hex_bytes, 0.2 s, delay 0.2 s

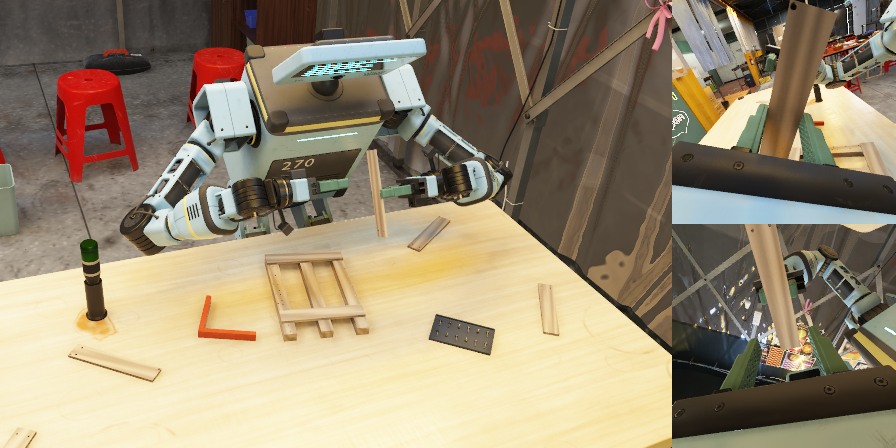R 74 819 1455, 91 0 42, -36 50 79, 56. L 179 851 1482, -91 0 -42, -37 50 78, 38. Base. Camera 1150, 5 54 84, 100 -9 0

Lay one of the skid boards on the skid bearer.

8008008008008008007D1800800800800800800BF57FA805800
